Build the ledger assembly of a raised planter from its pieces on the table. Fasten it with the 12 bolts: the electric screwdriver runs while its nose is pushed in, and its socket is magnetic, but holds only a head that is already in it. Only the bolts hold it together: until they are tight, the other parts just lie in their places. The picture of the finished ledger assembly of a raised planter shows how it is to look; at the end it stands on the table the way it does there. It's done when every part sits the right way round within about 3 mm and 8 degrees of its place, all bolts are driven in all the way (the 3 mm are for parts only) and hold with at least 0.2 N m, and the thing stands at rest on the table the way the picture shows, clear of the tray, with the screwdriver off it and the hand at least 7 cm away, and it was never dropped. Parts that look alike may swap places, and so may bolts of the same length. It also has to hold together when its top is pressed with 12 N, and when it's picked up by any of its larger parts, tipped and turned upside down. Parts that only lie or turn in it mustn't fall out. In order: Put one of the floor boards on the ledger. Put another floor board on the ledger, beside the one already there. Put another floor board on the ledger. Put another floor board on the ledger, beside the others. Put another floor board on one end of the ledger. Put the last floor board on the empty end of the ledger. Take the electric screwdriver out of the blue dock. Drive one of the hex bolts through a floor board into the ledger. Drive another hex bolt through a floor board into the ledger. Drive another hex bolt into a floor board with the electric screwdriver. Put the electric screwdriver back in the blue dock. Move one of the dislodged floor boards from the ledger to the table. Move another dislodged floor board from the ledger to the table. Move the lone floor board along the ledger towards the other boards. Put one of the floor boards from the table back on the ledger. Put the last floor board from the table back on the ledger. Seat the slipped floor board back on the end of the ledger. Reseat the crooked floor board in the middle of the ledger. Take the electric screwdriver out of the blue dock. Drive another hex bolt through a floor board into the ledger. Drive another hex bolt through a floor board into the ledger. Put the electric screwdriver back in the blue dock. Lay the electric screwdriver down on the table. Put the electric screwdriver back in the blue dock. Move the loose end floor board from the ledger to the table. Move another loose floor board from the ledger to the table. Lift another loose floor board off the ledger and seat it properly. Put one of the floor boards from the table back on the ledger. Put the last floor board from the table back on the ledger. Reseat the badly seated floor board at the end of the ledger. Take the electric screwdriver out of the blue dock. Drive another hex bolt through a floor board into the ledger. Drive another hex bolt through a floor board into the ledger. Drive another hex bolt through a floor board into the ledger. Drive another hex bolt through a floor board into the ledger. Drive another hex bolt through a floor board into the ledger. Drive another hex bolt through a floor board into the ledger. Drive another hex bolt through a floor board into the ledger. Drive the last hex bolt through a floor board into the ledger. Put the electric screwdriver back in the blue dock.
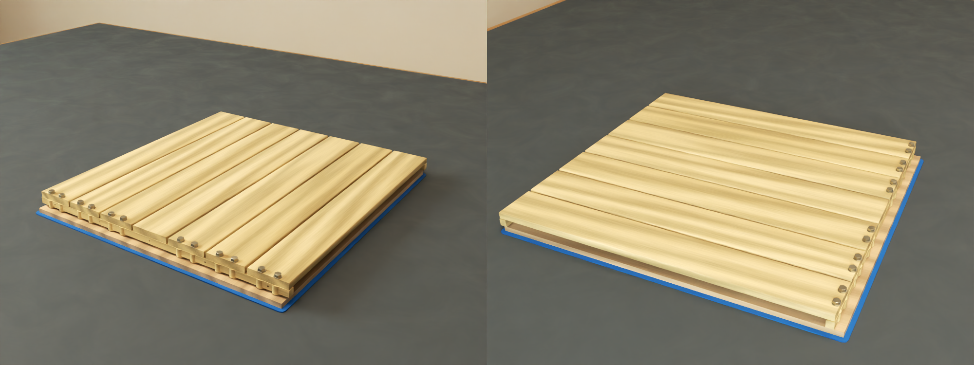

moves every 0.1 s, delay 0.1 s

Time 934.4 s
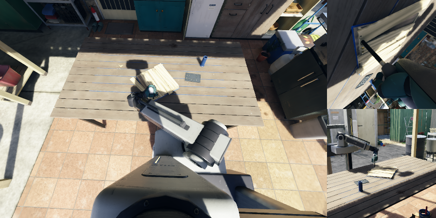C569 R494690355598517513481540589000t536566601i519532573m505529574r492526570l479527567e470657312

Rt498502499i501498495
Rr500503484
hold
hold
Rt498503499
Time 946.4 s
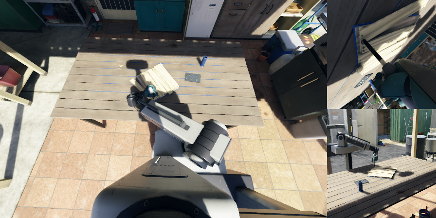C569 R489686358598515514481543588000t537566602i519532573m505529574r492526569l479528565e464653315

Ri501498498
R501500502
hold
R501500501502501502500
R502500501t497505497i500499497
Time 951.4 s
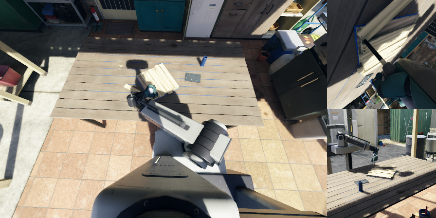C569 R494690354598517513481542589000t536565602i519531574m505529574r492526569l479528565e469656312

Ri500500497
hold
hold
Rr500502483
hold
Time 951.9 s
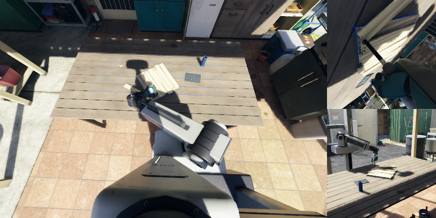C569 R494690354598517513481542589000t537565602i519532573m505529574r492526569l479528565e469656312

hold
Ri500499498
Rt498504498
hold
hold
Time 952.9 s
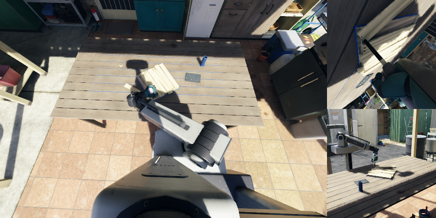C569 R494690354598517513481542589000t537565602i519532574m505529574r492526568l479528565e469656312

hold
hold
hold
hold
Rt498503499
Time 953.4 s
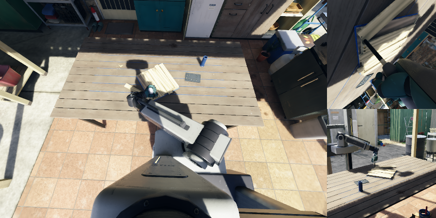C569 R494690354598517513481542589000t536566601i519532574m505529574r492526568l479528565e469656312

hold
hold
Ri500498497r500502484
hold
hold
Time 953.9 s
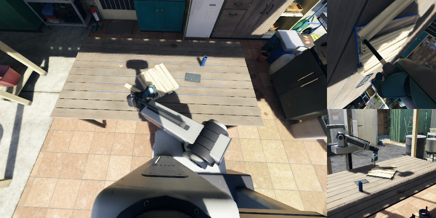C569 R494690354598517513481542589000t537565602i519531574m505529574r492526568l479528565e469656312

hold
hold
R500498501
hold
R500497500i501499498
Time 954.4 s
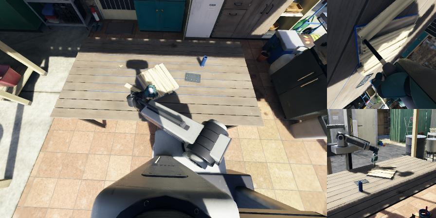C569 R493689354598517513481542589000t537565602i519531573m505529574r492526568l479528565e469656312

hold
hold
Ri500500498
hold
hold
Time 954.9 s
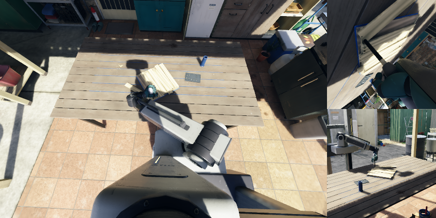C569 R493689354598516513482542589000t537565602i519531574m505529574r492526568l479528565e469656311

hold
hold
Rr499502484
hold
hold
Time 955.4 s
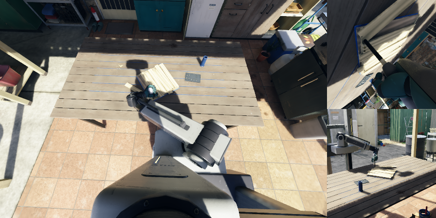C569 R493689354598516512482542589000t537565602i519532573m505529574r491526568l479528565e469656312

hold
hold
Rr500503484
hold
hold
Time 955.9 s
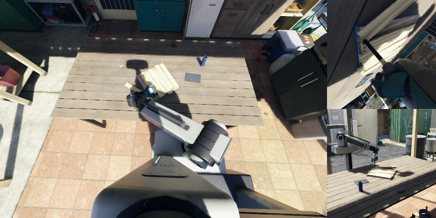C569 R493689354598516513482542589000t537565602i519532573m505529574r491526568l479528565e469656311

hold
hold
Rl504501485
hold
Rr501503484
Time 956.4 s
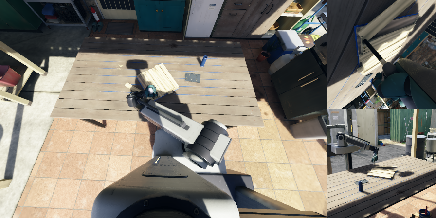C569 R493689354598516513482542589000t537565602i519532573m505529574r491526568l479528565e469656311

hold
hold
Ri501499498
hold
hold
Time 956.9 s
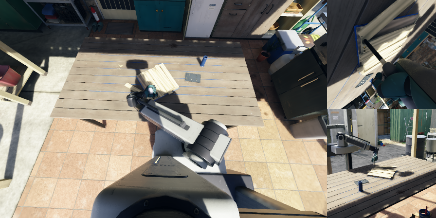C569 R493689354598516512482542589000t537565602i519531574m505529574r492526568l479528565e469656312

Rl503501485
hold
hold
Rr500502484
hold
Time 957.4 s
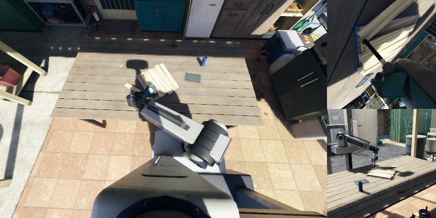C569 R493689354598516513482542589000t537565602i519531574m505529574r492526568l479528565e469656311

hold
hold
hold
Ri500499498
hold
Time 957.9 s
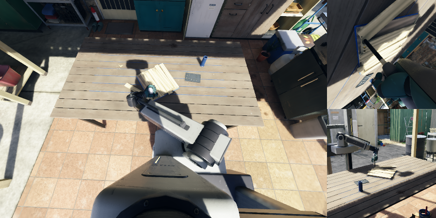C569 R493689354598516512482542589000t537565602i519531574m505529574r492526568l479528565e469656312

Rt497504498
hold
hold
hold
hold
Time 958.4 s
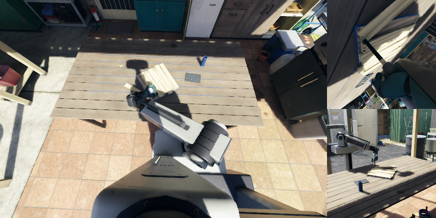C569 R493689354598516513482542589000t537565602i519531574m505529574r492526568l479528565e469656311

hold
hold
hold
hold
hold
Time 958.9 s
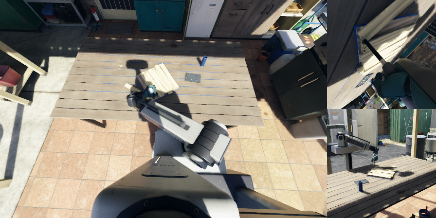C569 R493689354598516512482542589000t537565602i519531574m505529574r492526568l479528565e469656311

Ri500499497
hold
R501499500
R502501500r499503484
hold
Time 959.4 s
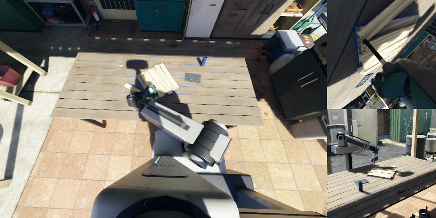C569 R494689354598517513481542589000t537565602i519531573m505529574r492526568l479528564e469656311

hold
hold
hold
Rr500503484
hold
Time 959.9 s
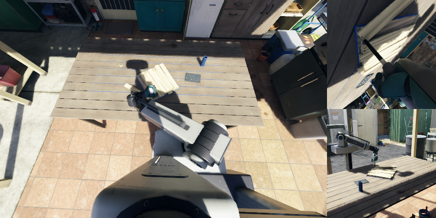C569 R494690354598517513481542589000t537565602i519531573m505529574r491526568l479528564e469656312

Ri501499498
Rr501503484
hold
hold
hold
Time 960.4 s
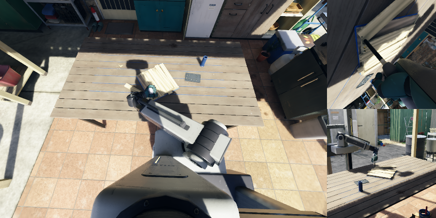C569 R494690354598517513481542589000t537565602i519531573m505529574r492526568l479528564e469656311

hold
hold
Ri500500498
hold
hold
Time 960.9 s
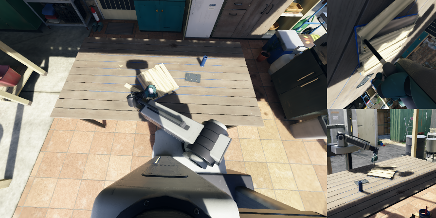C569 R494690354598518513481542589000t537565602i519532573m505529574r492526568l479528564e469656312

hold
hold
hold
hold
hold
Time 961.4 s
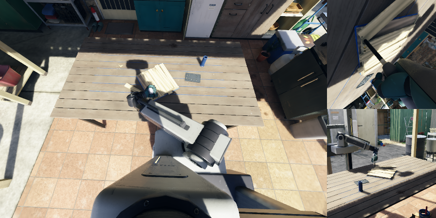C569 R494690354598518513481542589000t537565602i519532573m505529574r492526568l479528564e469656312

Rr500502484
Ri501499498
hold
hold
hold
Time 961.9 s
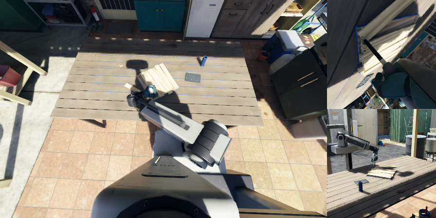C569 R494690354598518513481542589000t537565602i519532574m505529574r492526568l479528564e469656312

hold
hold
hold
hold
hold
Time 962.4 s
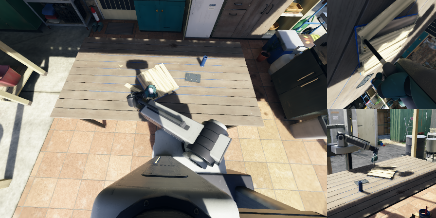C569 R494690354598518513481542589000t537565602i519532574m505529574r492526568l479528564e469656312

Ri500498498
hold
Rl503501486
hold
Ri500499498
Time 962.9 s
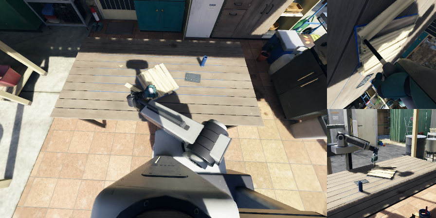C569 R494690354598518513481542589000t537565602i519531574m505529574r492526568l479528564e469656312

hold
hold
hold
hold
Ri501500498
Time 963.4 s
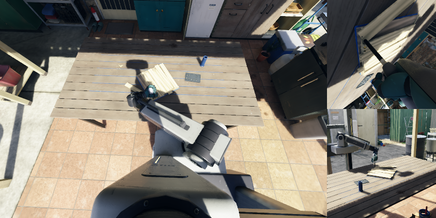C569 R494690354598518513481542589000t537565602i519531574m505529574r492526568l479528564e469656312

hold
hold
Rr501503485
hold
hold
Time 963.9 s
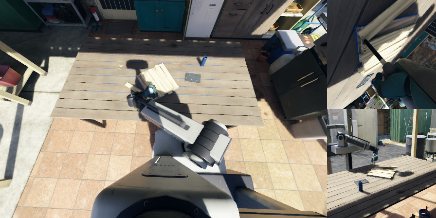C569 R494690354598518513481542589000t537565602i519532574m505529574r492526568l479528564e469656312

hold
hold
hold
hold
hold
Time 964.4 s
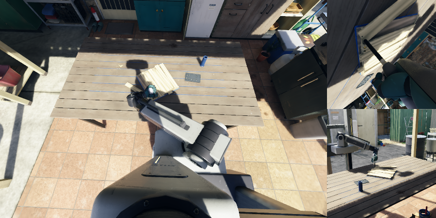C569 R494690354598518513481542589000t537565602i519532574m505529574r492526568l479528564e469656312

hold
hold
Rt498505498
hold
hold
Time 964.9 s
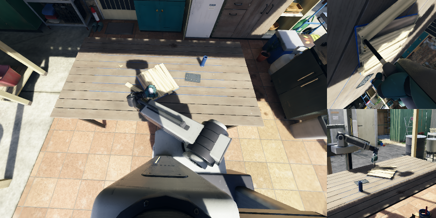C569 R494690354598518513481542589000t537565602i519532574m505529574r492526568l479528564e469656312

Ri500499497r500502484
hold
Rl504501486
hold
hold
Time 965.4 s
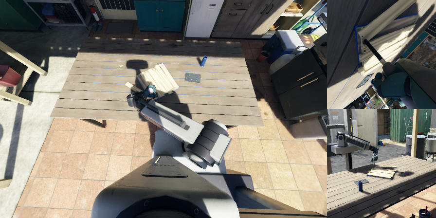C569 R494690354598518513481542589000t537565602i519532573m505529574r492526568l479528564e469656312

hold
Rt497505497
hold
hold
hold
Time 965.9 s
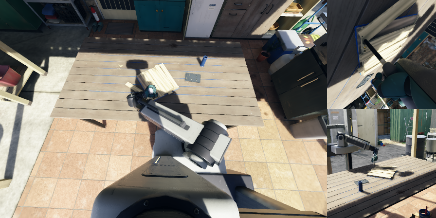C569 R494690354598518513481542589000t537565602i519532573m505529574r492526568l479528564e469656312

Ri500498498
hold
hold
Rr500502485
hold
